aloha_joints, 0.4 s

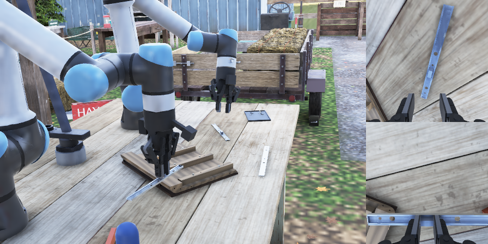R joints 6 -3 127 124 90 19, 443 -249 126, -1 -1 -100, -24 -97 1, 17. L joints -28 -6 133 117 73 -75, 446 391 107, -1 -33 -94, 72 65 -24, 34. Camera 804 -1100 524, -32 90 -30, 95 32 -5
[-0.481, -0.102, 2.318, 2.045, 1.277, -1.315, 0.40, 0.096, -0.056, 2.222, 2.157, 1.577, 0.340, 0.20]

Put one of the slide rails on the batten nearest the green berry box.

[-0.413, -0.099, 2.344, 2.140, 1.351, -1.754, 0.40, 0.301, 0.126, 2.063, 2.187, 1.568, 0.749, 0.00]
